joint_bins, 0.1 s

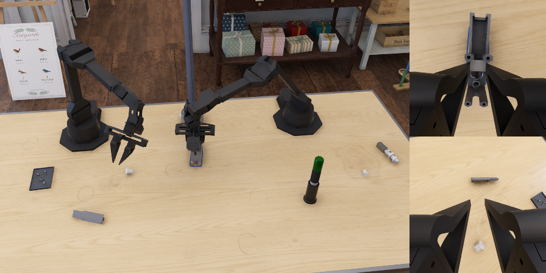R joints 47 3 107 -44 71 -97, 410 -290 164, 52 -40 -75, -40 -89 20, 21. L joints 65 40 61 10 87 54, 245 -4 68, -21 4 -98, 16 99 0, 20. Camera 1480 -94 1152, -76 8 -64, 10 99 0

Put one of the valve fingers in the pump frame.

128 128 128 128 128 128 81 128 128 129 128 127 128 60
